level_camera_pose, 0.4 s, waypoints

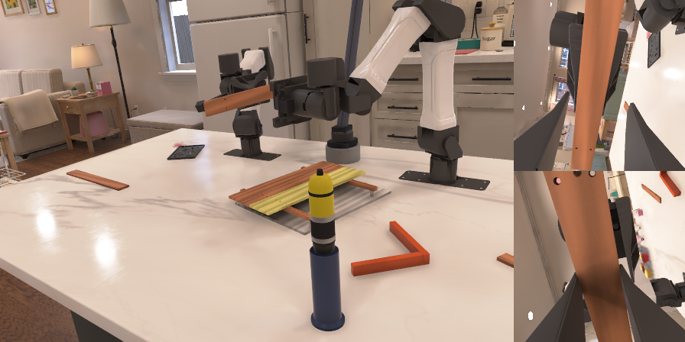R -34 174 1087, 53 0 -84, 5 100 3, 34. L 59 176 1051, -57 0 82, 0 100 0, 52. Camera 411, -3 32 95, 100 10 0
R492543522553500416505600503034 L515544513443500582500600500052

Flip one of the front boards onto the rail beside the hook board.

R496544520556499417501600500032
